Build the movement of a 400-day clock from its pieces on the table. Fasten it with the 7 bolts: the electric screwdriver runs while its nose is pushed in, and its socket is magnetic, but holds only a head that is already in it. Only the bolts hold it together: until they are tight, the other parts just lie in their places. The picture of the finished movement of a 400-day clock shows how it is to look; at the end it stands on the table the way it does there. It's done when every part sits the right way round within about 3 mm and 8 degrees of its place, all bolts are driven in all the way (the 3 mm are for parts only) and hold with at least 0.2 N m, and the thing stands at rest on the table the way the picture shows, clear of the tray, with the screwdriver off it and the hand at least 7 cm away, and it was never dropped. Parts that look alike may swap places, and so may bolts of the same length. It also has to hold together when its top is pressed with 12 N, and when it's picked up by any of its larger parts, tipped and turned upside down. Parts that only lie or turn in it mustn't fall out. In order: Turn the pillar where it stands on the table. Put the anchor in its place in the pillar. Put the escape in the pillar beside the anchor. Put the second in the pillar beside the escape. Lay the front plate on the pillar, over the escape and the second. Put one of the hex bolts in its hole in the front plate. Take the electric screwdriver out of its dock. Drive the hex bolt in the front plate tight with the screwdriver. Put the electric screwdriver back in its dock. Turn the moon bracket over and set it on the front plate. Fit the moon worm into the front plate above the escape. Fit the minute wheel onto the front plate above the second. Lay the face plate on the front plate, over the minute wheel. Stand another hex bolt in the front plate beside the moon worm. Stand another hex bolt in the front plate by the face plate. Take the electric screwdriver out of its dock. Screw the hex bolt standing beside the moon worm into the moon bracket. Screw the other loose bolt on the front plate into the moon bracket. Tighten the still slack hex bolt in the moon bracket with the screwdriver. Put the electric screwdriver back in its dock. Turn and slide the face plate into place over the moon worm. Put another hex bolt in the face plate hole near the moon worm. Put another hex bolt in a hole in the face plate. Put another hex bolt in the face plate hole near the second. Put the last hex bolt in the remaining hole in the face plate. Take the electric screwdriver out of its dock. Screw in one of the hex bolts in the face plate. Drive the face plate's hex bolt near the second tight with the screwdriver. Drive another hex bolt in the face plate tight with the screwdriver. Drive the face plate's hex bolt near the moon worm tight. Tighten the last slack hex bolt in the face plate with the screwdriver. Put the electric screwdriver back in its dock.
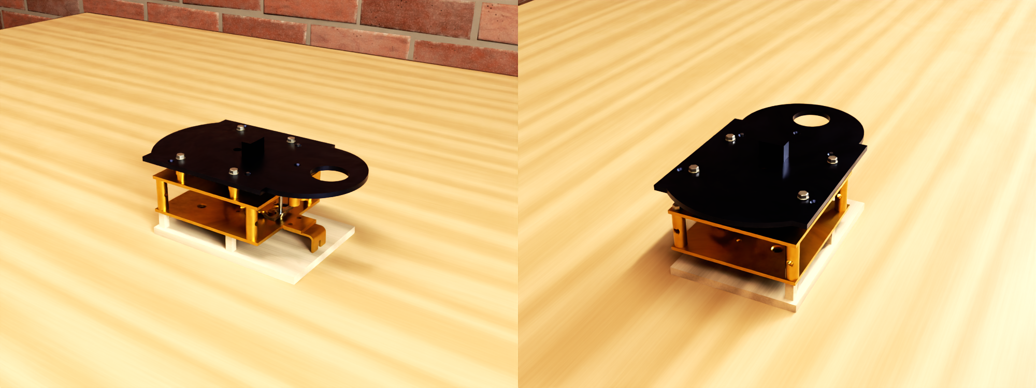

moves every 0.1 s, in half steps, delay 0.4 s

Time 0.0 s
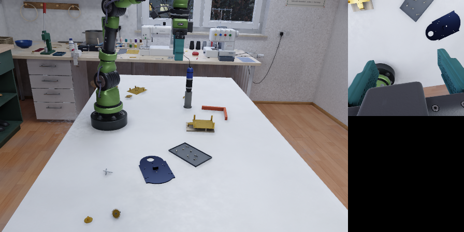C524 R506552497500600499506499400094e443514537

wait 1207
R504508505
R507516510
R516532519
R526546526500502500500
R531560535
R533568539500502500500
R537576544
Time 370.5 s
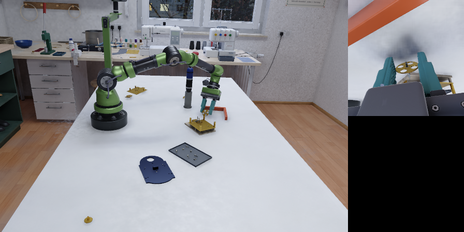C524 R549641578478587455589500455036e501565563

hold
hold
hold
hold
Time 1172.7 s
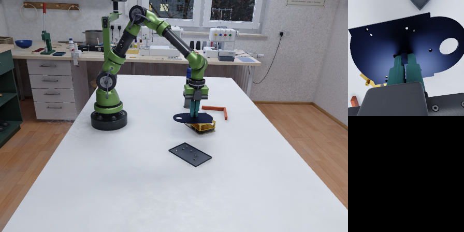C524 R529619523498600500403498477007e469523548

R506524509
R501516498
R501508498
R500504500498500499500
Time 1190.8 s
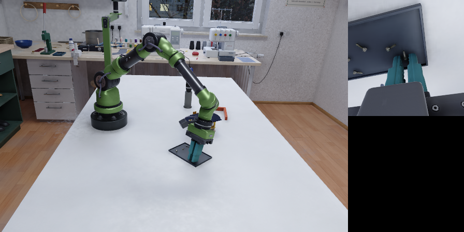C524 R525642468481597482566499425011e485543516

R498504499
hold
hold
hold
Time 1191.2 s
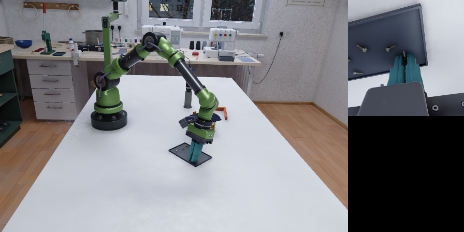C524 R525642468482597482566499425006e485543516

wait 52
R498498499
R500492500
R500478503499498502500
R500464510498494503500
R500444527490484510500
R498426548480472518500
R498424560473466520500
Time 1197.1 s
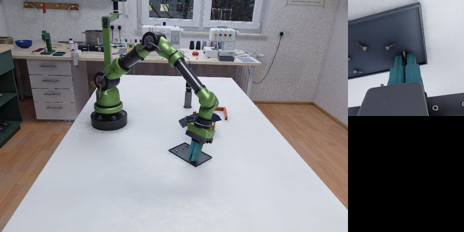C524 R525640468481596481566499425006e484542517

R502436566470464520500
R503452567468462521500
R505466568463460520500
R506478571460456518500
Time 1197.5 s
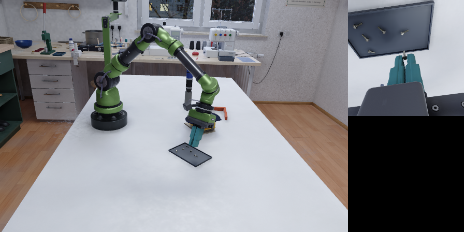C524 R525626477477591465579497439006e481533529

R508486577459454515500
R510492579459456509500
R511492580458456507500
R513492581455454504500
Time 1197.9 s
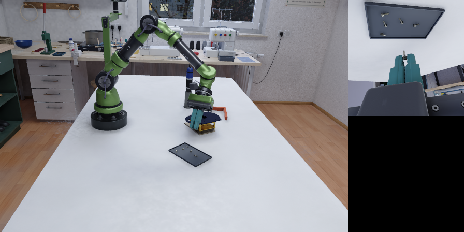C524 R526617492480574436594497467006e478529546

R515492585453452500500
R517494586455452494500
R518496585456454493500
R518500585458456489500
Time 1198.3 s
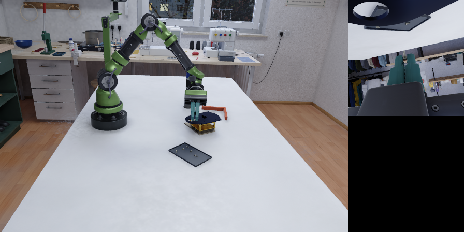C524 R528615510503548412600497502006e476530563

R515504585462458487500
R513510571469466488500
R508516553477474491500
R506520529487484493500
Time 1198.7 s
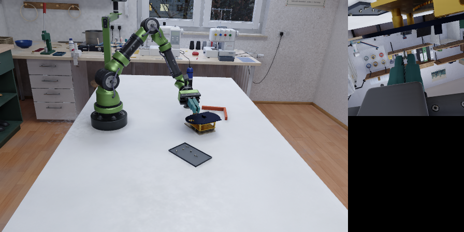C524 R532615529537516408593499537006e474537582

R502522511
R500520500
R500514497499500502500
hold
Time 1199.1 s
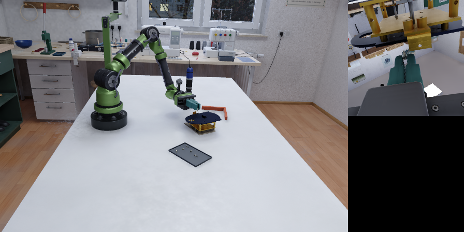C524 R534618541555497417583500555006e473548594

hold
hold
hold
hold
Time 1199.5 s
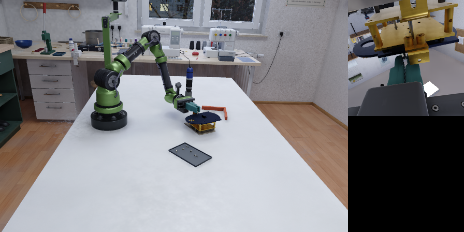C524 R534621541556496417583501556006e474551595

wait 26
R498500499
R497500498498500499500
Re496506509
hold
hold
hold
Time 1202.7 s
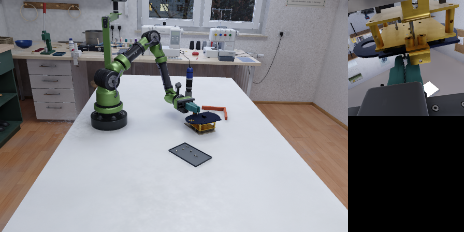C524 R534621541556496417583501556006e474551596

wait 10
R500504500
R500508500
R500510500e499510509
hold
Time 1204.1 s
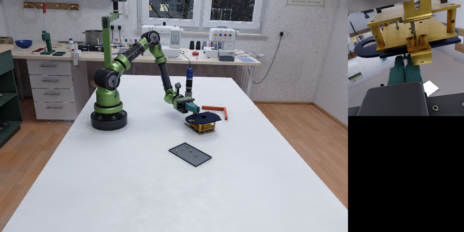C524 R534621541556496417583501556006e474552596

hold
hold
hold
hold
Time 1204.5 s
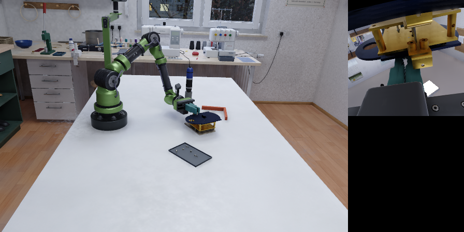C524 R534622541556496417583501556006e474553598

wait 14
R500500500500500500518
hold
hold
hold
hold
hold
hold
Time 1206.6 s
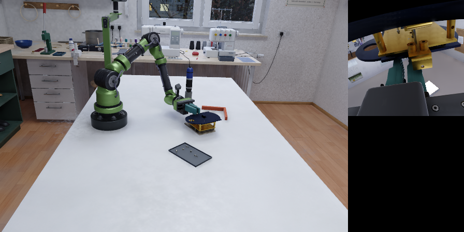C524 R534622541556496417583501556024e474553598

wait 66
R500496500
R499490502
R498480503
R494474501502502501500
R487470493509506504500
R479470478519514508500
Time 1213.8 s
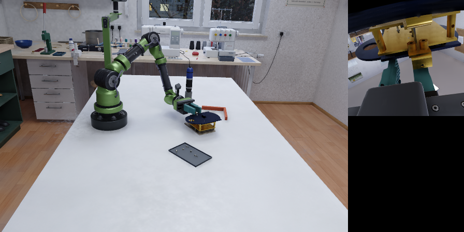C524 R534621541556496417583501556024e473552597

R476480451531524515500
R477492429543532519500
R477502416549536518500
R476508414551538518503
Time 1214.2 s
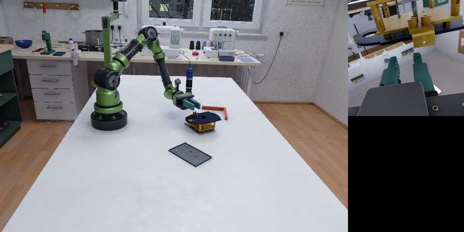C524 R531615539551504414586500551024e470543592

R475508415552538513500
R476506421553536509500
R478508425553534506496
R481510427552534503495
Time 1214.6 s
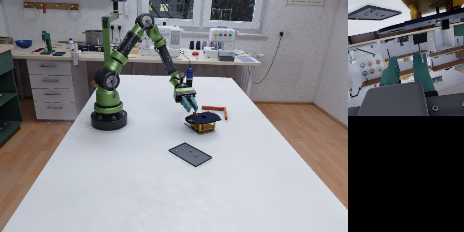C524 R526615522525540412596499527024e468528571

R482516430550534499500
R483528435548534495505
R483548441545532493500
R487564446540528492500
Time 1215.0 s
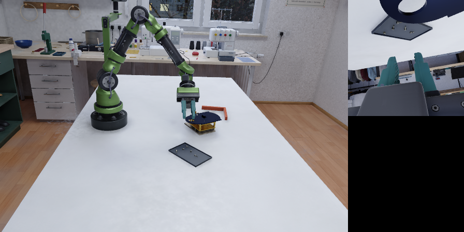C524 R521617504501573431600498500027e465521553

R488568455533522492500
R491560464526518494500
R495542476518512496500
R496526485511506495500
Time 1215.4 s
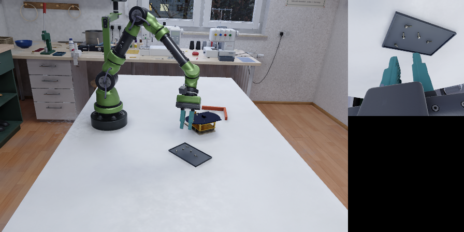C524 R518627491492591460597498475022e470523539

hold
R498504499500502500500
R500500500
R500500500500500500500
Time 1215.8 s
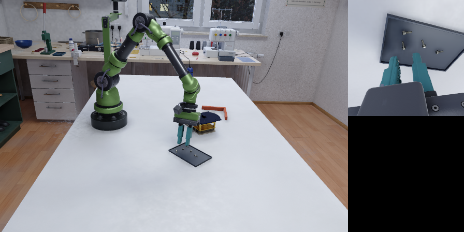C524 R516636485492597475594499466022e474527530

hold
R500500500
hold
hold
hold
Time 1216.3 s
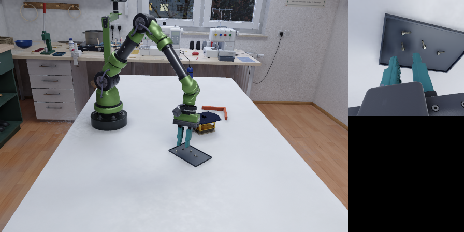C524 R516637485492597475594499465022e474528530

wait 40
R500500500500500500489
R498508499
R497520500
R497526500
R499522502
R499514502
hold
hold
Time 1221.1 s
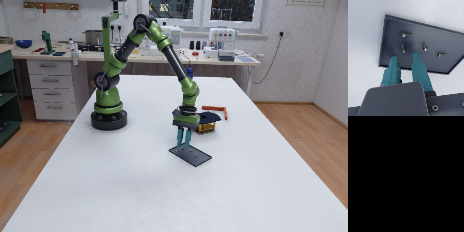C524 R516640485492597475594499465011e475529529

hold
hold
hold
hold
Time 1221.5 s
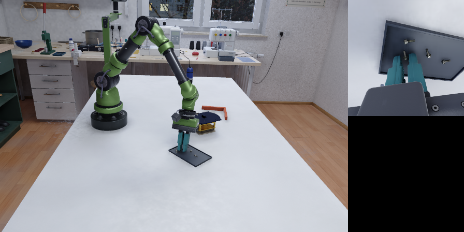C524 R515642485492597475594499465011e476530529

hold
hold
hold
hold
hold
hold
R501500498500500500489
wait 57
R500498500
R500494500
R499486502500498500500
R500474503499498502500
R505458511490494503500
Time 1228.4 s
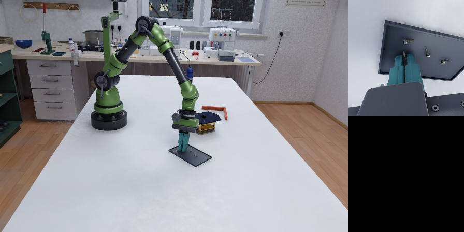C524 R516642485492597475594499465006e476530529

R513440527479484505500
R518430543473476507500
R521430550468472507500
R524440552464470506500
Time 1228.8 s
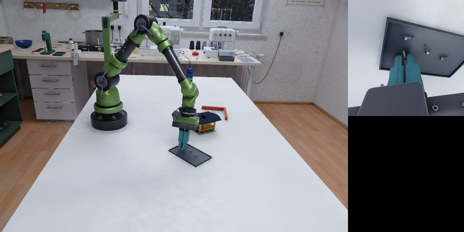C524 R516638485492596474594499467006e474527531

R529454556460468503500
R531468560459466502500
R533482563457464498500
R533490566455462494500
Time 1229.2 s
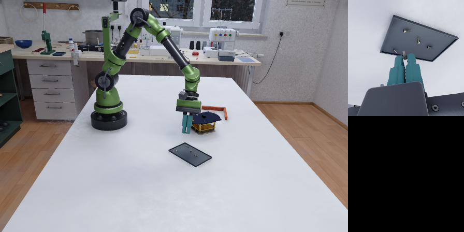C524 R520623495495588453599497485007e467522545

R535492567454462492500
R537492571455462490500
R538492577455462487500
R537492579456460483500
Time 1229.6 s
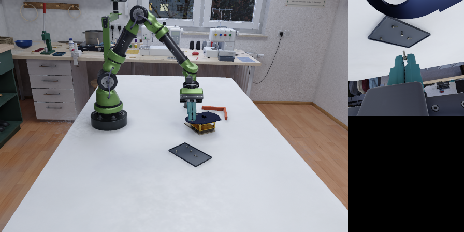C524 R527617508511569428599497512006e467523558

R537492579458460479500
R535496577459462478500
R535504575463464476500
R530510564469468478500
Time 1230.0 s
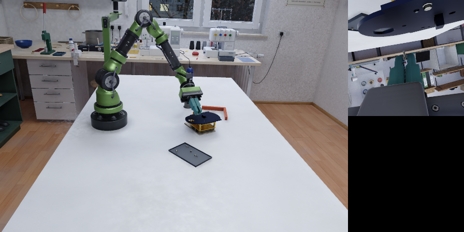C524 R535615525539539417591498541006e469530575

R522516548479476485500
R513520529487486491500
R503522512
R500518503
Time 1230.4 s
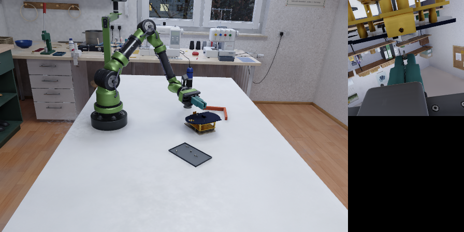C524 R542615541565507424576499565006e470544593

R500514500
R500508500500500500500
hold
hold
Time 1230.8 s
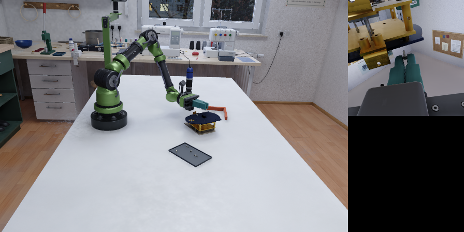C524 R544619547572497430570500572006e472552598

hold
hold
hold
hold
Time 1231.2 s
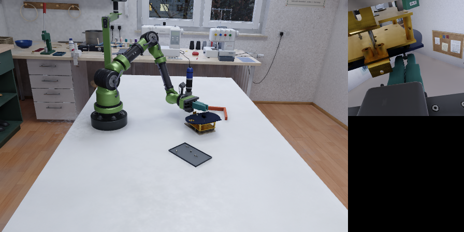C524 R544620547572497430570500572006e472553599

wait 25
R500502500502500501500
hold
hold
hold
hold
hold
hold
hold
hold
hold
hold
hold
hold
hold
hold
R500502500
R500506500
R500510500
hold
hold
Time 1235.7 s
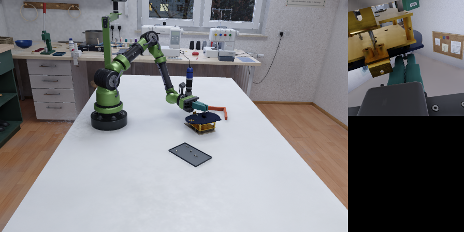C524 R544621547572497430570500572006e472553598

hold
hold
hold
hold
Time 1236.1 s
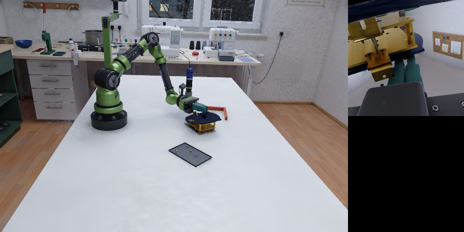C524 R544622547572497430570500572006e473554599

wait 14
R500500500500500500518
hold
hold
hold
hold
hold
hold
hold
hold
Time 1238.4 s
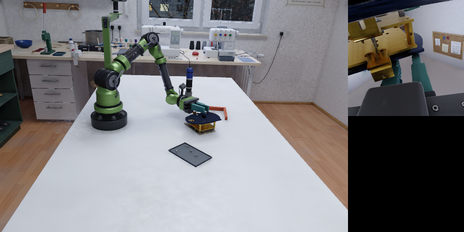C524 R544622547572497430570500572024e473554599

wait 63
R500496500
R499490502
R496482502
R495470504500500500503
R490456510
R489438512500500500514
R491418506e468426452
